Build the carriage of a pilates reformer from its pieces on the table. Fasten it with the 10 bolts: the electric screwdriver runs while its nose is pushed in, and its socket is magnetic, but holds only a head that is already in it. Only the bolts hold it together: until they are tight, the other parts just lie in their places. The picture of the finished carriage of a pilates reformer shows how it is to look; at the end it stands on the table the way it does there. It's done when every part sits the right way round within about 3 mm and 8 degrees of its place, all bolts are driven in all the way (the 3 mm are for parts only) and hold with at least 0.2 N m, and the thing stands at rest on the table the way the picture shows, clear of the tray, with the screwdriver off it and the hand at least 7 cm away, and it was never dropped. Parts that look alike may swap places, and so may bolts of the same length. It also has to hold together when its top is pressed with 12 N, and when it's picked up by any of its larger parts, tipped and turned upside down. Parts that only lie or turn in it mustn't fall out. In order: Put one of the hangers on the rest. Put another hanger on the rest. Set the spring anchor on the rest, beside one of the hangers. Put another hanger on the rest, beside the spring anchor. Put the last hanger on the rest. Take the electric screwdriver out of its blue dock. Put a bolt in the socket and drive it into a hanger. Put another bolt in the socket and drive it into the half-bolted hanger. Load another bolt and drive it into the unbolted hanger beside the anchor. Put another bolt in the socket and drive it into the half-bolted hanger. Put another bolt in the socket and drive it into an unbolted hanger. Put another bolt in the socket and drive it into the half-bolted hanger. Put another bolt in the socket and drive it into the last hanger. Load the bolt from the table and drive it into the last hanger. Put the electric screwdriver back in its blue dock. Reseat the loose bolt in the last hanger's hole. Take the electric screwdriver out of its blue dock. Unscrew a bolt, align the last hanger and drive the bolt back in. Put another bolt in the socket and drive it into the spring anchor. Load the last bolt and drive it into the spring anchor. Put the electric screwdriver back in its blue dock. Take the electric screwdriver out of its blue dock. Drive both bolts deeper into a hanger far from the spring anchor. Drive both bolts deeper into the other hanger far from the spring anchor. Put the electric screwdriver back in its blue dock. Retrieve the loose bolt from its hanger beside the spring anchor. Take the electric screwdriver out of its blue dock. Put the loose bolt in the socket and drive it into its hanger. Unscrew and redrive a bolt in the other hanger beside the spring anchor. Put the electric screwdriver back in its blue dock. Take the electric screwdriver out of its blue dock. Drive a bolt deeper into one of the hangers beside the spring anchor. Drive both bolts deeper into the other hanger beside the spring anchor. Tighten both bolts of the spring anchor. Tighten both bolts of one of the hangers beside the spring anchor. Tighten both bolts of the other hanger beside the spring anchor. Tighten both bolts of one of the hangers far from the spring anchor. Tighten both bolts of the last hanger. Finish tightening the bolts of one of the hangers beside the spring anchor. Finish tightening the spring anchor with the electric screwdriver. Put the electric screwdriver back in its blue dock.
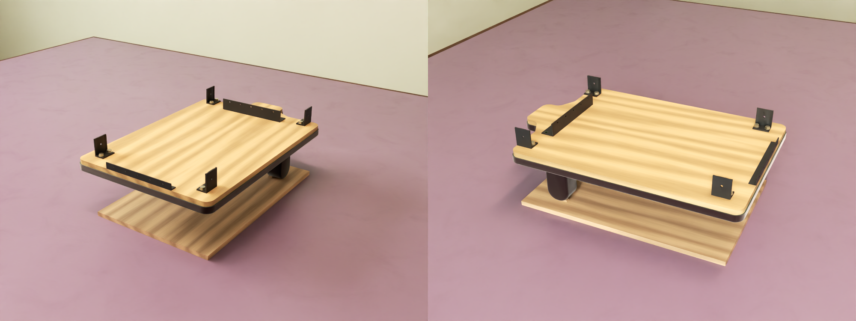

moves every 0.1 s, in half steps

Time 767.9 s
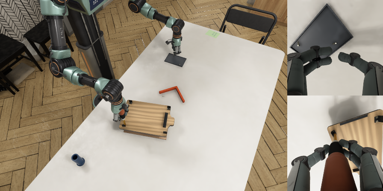C556 R461722368501600499545500589018t500482645i512516646m488518646e392669411 L548761524501600500470500595011t500515630i512486631m488486631e480679559

R500490503
R500490503
R498490501
R498490501
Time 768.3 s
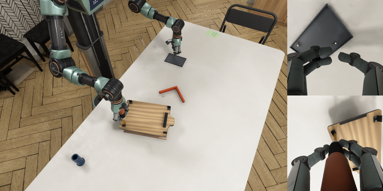C556 R461721368501600499546500589018t500482645i512516646m488518646e392669410 L548761524501600500470500595011t500515630i512486631m488486631e480679559

R497490502
hold
hold
R500496503
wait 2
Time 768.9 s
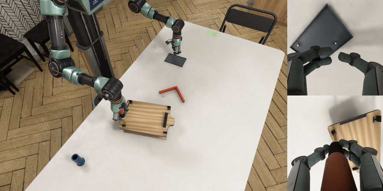C556 R461720368501600499545500589018t500482645i512516646m488518646e392669410 L548761524501600500470500595011t500515630i512486631m488486631e480679559

R498492501
R500484503
R500474503
R498470504
